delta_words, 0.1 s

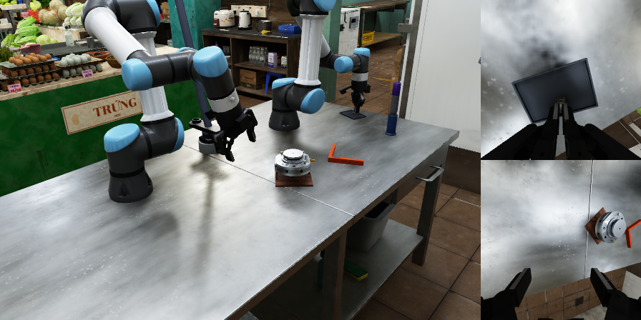R -16 442 1001, 24 94 25, 67 -34 66, 85. L 565 640 1886, 0 100 0, -11 0 99, 5. Camera 673, -2 43 90, 100 4 0

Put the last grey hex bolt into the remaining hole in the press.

R right 0 L right 1 up 12 near 1 cw 1 close 3
